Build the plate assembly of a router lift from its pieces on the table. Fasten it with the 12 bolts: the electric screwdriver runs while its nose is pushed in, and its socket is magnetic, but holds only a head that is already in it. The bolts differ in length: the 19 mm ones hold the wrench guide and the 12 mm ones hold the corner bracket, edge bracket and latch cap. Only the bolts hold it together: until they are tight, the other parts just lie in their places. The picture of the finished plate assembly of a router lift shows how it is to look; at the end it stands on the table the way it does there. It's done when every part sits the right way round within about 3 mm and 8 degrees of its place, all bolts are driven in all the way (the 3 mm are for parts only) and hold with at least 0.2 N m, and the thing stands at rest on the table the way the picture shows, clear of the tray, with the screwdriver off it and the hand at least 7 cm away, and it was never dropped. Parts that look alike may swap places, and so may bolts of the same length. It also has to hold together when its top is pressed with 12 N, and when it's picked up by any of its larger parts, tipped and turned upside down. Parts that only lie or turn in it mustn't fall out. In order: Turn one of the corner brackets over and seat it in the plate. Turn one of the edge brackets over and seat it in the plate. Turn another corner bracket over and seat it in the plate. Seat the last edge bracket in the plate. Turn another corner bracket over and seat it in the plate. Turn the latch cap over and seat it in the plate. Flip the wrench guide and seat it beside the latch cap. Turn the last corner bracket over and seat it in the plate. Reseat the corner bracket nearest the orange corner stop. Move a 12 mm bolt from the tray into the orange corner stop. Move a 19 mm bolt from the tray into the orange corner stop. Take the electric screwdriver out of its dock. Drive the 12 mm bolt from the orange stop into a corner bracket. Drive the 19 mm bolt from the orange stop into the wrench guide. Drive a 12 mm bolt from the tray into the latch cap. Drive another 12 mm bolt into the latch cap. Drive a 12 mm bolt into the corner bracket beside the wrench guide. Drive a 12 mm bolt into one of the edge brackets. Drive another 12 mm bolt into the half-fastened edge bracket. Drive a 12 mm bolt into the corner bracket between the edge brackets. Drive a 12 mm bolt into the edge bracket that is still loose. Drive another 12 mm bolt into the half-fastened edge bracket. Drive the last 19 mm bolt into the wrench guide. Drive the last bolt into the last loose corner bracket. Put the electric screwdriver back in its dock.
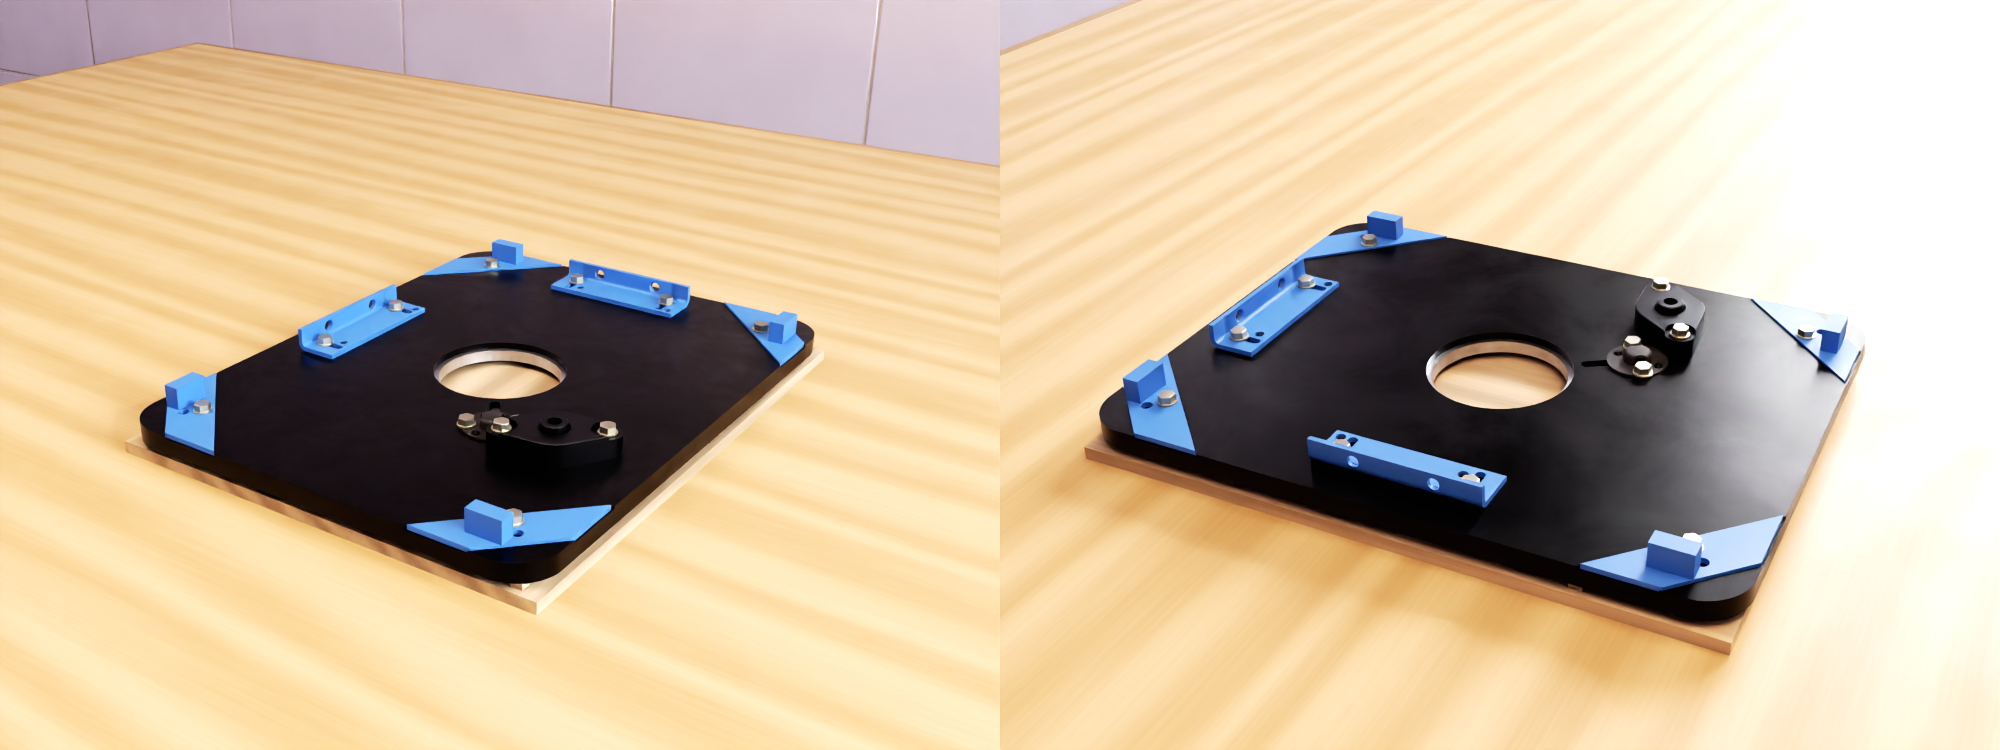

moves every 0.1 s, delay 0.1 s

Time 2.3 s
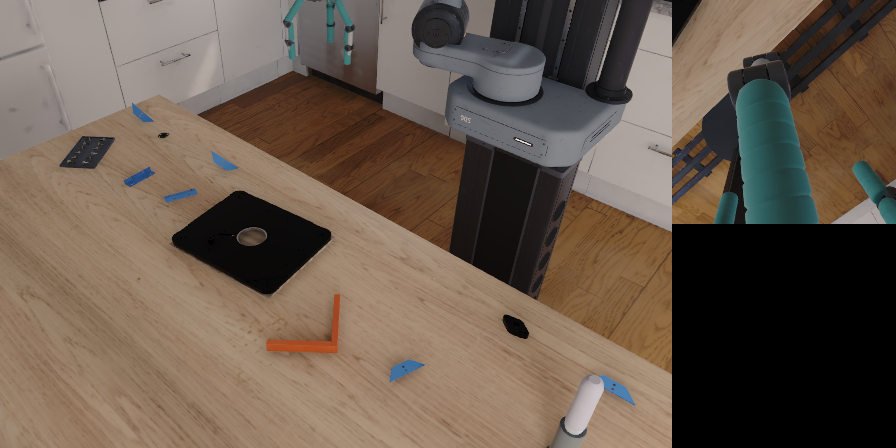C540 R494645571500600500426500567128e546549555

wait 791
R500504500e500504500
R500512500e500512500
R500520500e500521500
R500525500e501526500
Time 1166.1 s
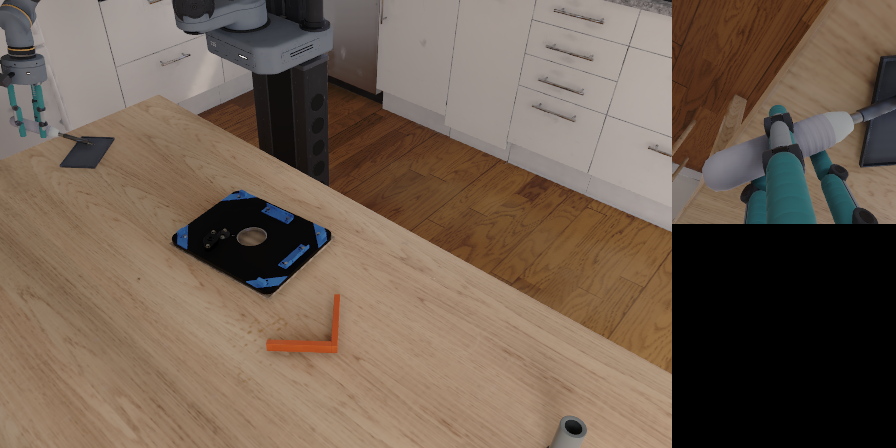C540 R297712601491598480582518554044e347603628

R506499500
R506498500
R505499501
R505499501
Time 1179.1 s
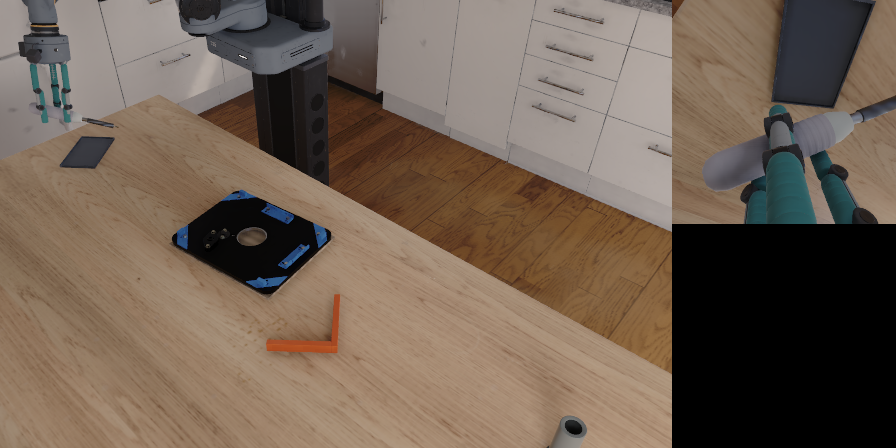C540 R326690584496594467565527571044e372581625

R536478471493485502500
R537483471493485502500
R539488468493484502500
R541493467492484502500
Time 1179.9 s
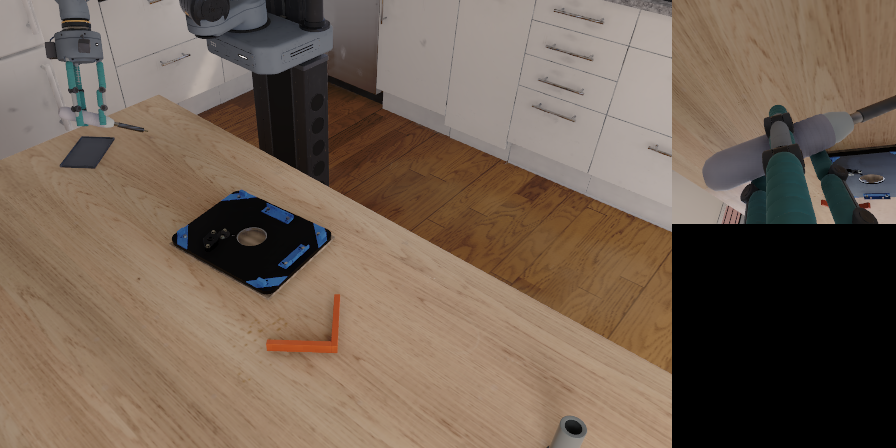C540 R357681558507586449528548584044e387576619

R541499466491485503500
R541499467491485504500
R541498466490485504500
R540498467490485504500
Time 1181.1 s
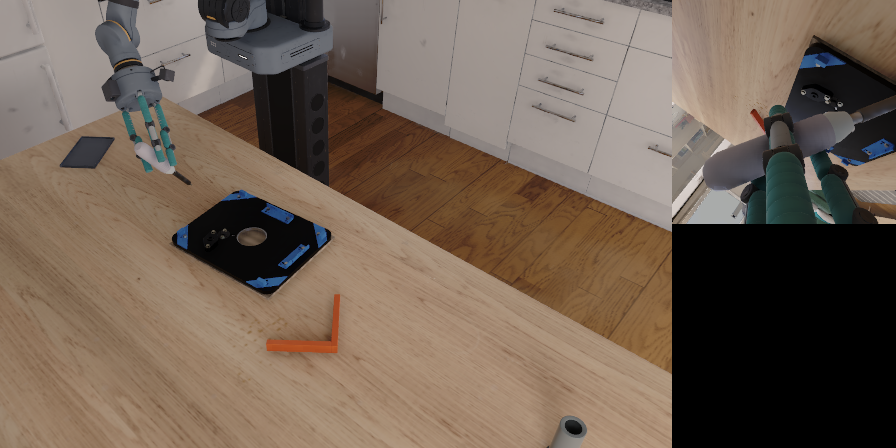C540 R412680512538561431467579552044e404588591

R543498468489488503500
R541497469488488503500
R542496469488488502500
R542497468488488502500
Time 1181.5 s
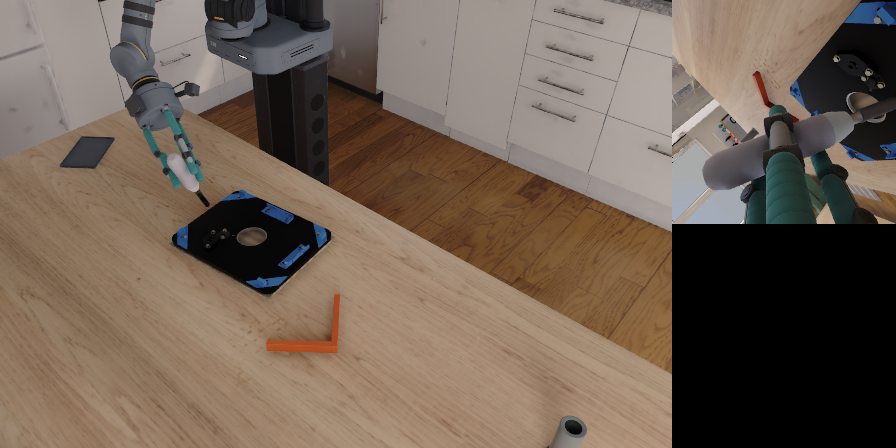C540 R430679498548552429455584531044e411595581

R542498467488489502500
R542497466488489502500
R540496467488489501500
R540495467488489501500
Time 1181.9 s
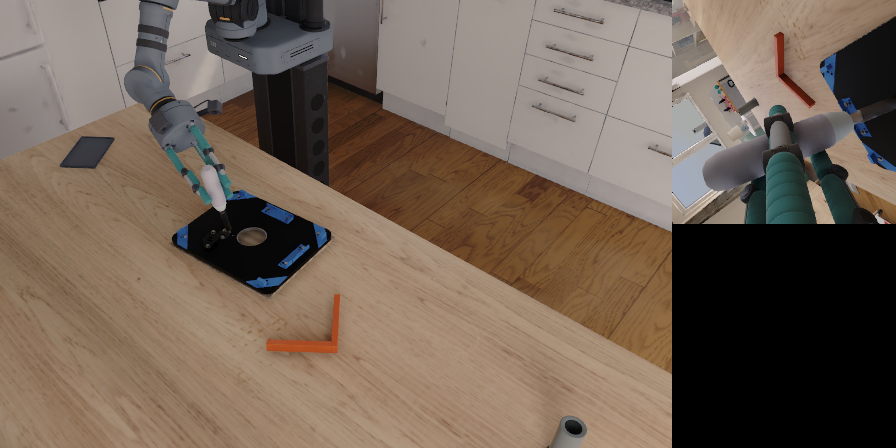C540 R448678483560541431449586507044e417606572

R538496468488491501500
R536498471489492500500
R528501477490494500500
R519504483492496500500
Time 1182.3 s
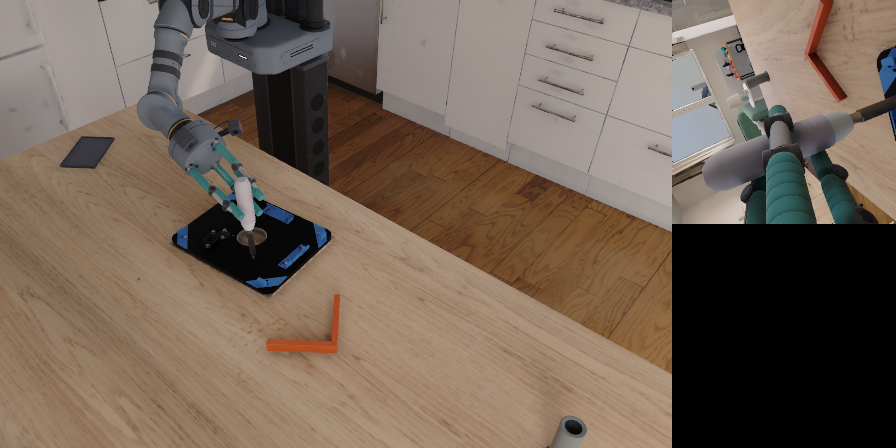C540 R465678470569531435449585486044e423621565

R510506489495498500500
R505507494498499500500
R500506498
R498503500
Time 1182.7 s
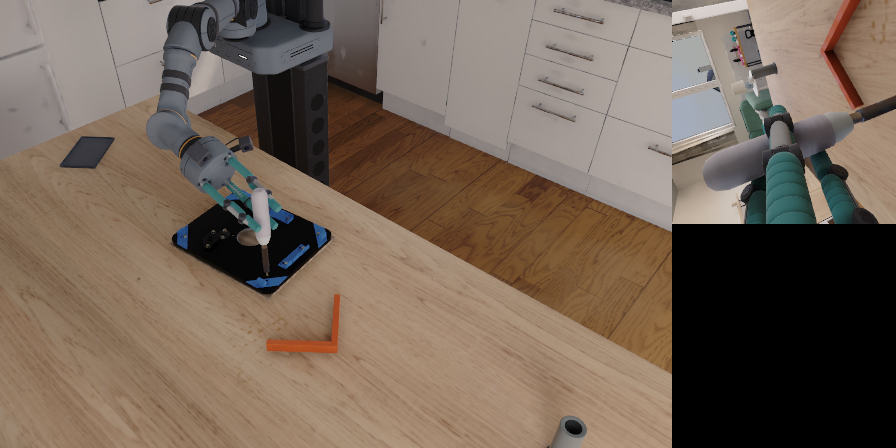C540 R469681466571527435449583479044e424628563

R498500500
hold
hold
hold
hold
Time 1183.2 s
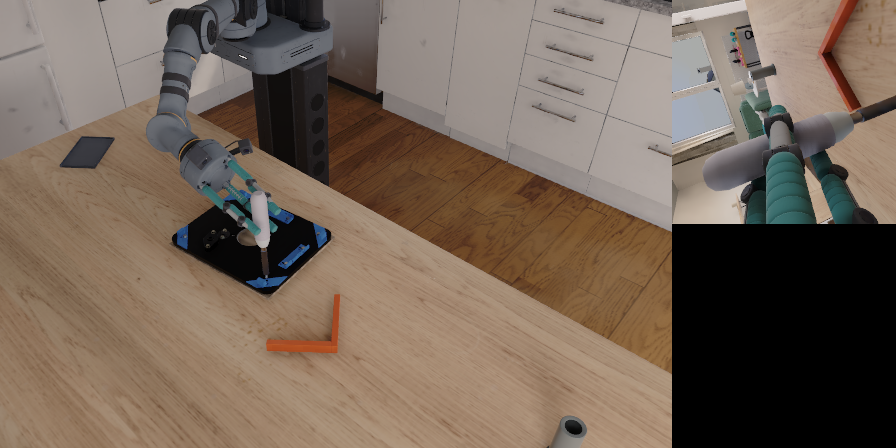C540 R469681466571527435449583479044e424628563

hold
hold
hold
hold
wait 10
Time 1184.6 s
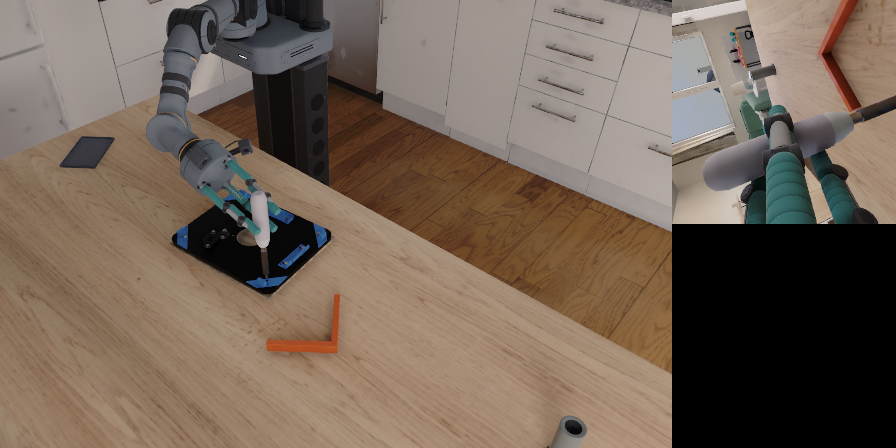C540 R469681466571527435449583479044e424628563

hold
hold
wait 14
R500500501
R500502501
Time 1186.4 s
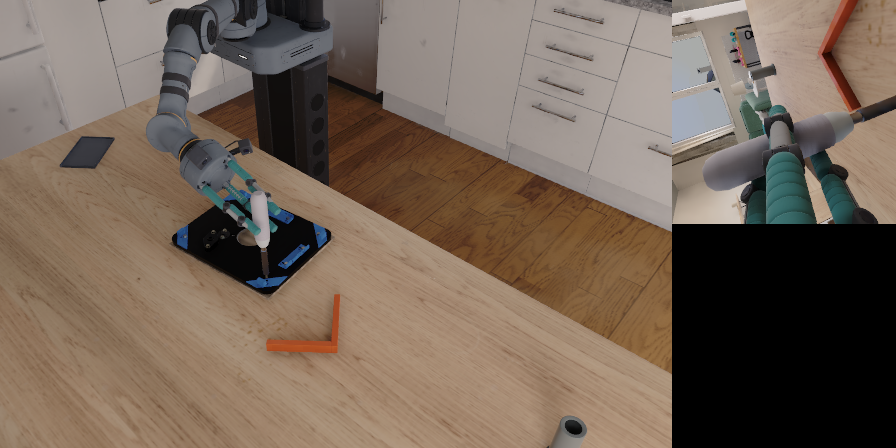C540 R469682466571527435449583479044e424628563

R500503501
R500503501
R500502500
R500502500
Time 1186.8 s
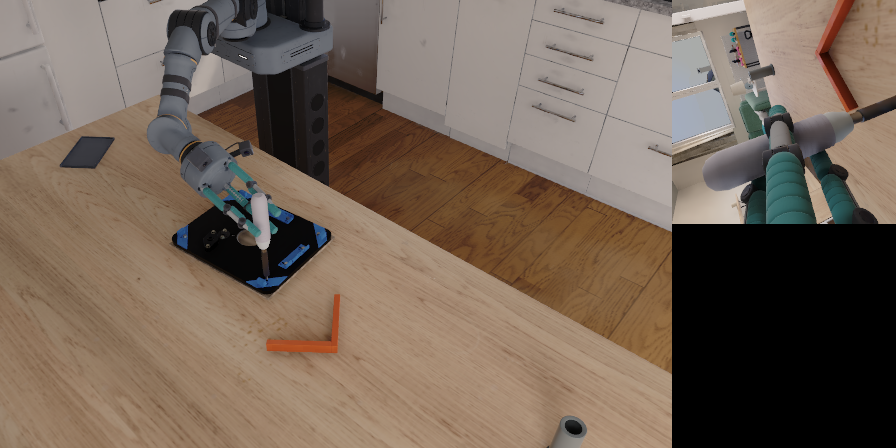C540 R469683466571527435449583479044e424629563

hold
R499501500
R499501500
R500502500
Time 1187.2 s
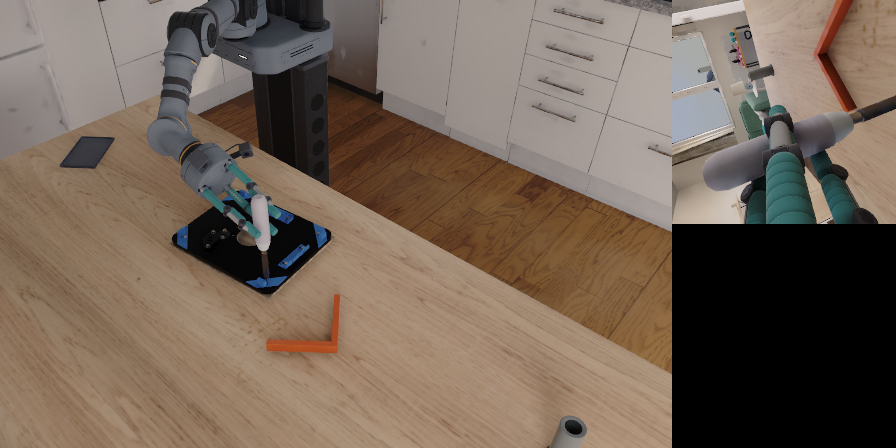C540 R469684466571527435449583479044e424630563

R500501500
R500501501
R500502501
R500502500
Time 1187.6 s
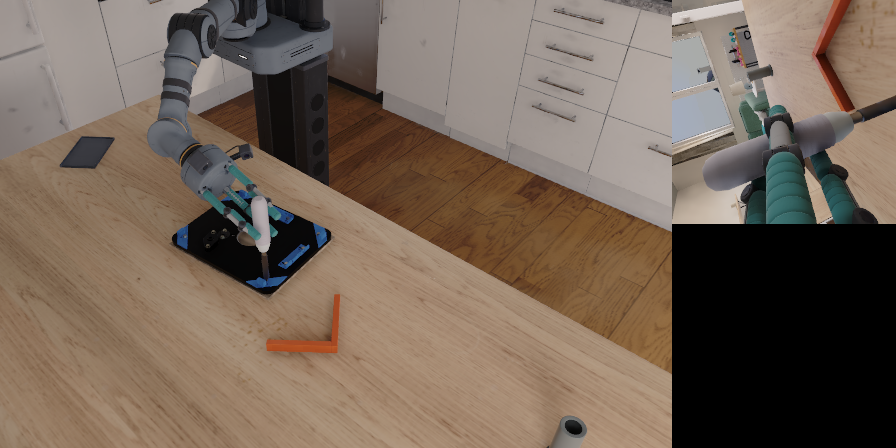C540 R469685466571527435449583479044e424631562

R500502500
R500502500
R500503501
R500500500
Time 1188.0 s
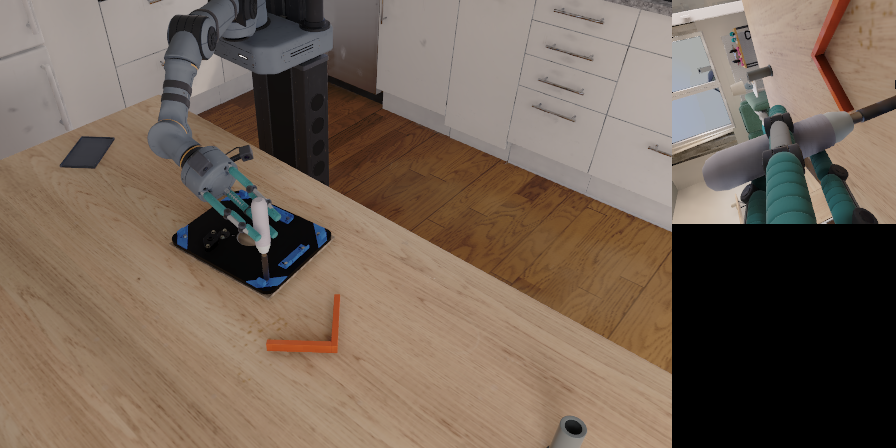C540 R469685466571527435449583479044e424632562

hold
hold
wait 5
R500503501
R500505501
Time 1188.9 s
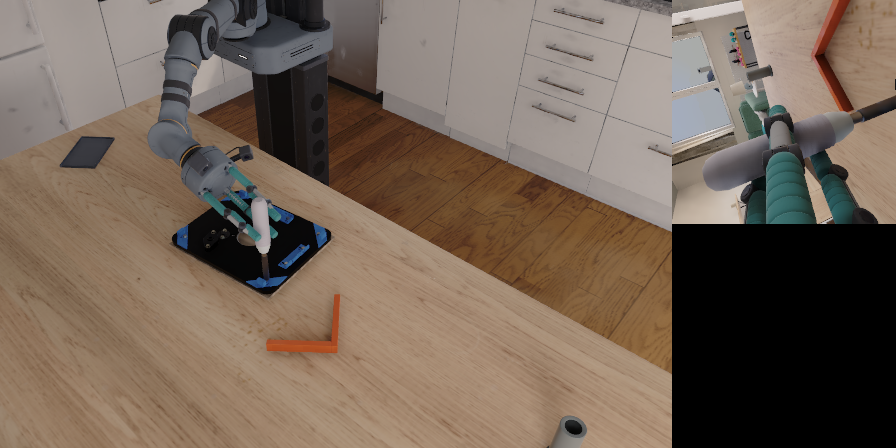C540 R469685466571527435449583479044e424632562

R500507501
R500507500
R500507500
R500508500
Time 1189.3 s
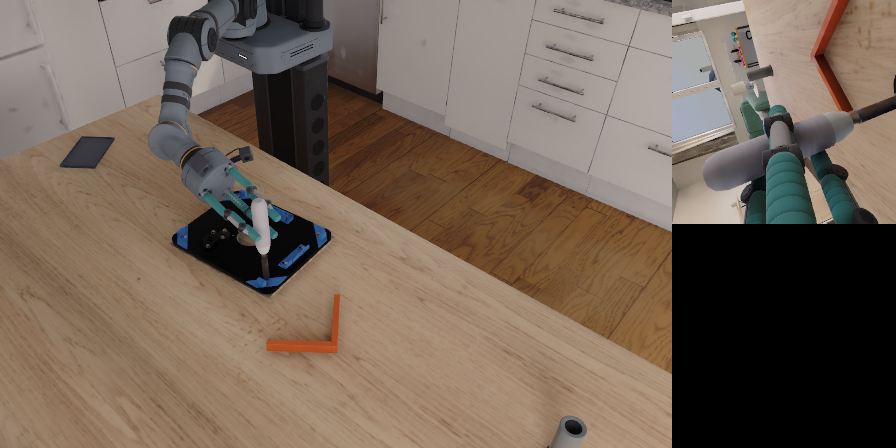C540 R468686466571526435449583478044e424633562

R500509500
hold
R501509500
hold
